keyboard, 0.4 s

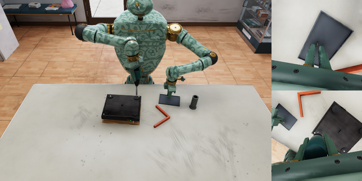R 8 741 921, 17 97 -18, -72 0 -70, 37. L 236 959 987, 0 100 1, 8 1 -100, 11. Base. Camera 991, 0 68 74, 100 0 0

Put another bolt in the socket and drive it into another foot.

R> a1 f4 x10
